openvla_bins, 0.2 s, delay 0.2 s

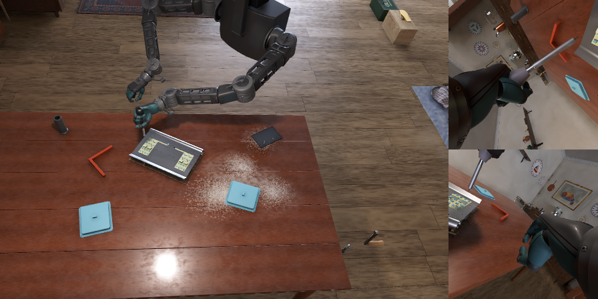R -489 -257 1792, -35 78 52, -55 27 -79, 2, tips 17 34 106, 18 60 108, 7 43 74, -10 40 66. L -394 -101 1513, -19 82 -55, 98 16 -9, 0, tips 36 -63 103, 20 -35 70, 5 -33 70, -9 -31 65. Base. Camera 1419, 8 -59 -80

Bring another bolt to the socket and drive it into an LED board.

128 128 128 128 128 128 7 128 128 128 128 128 128 128 128 128 128 128 128 129 136 137 127 127 127 0 128 128 128 128 128 128 128 128 128 128 128 128 128 128 128
